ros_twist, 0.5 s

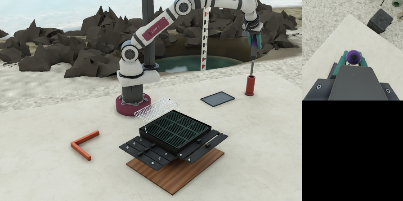R 72 597 265, -27 42 -87, 85 53 0, 29. Camera 1349 -299 773, -85 24 -47, 29 96 -3

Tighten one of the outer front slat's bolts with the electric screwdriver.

twist: {linear: {x: 0.144, y: -0.159, z: 0.039}, angular: {x: 0.01, y: 0.01, z: -0.41}}
gripper: {position: 0.000}
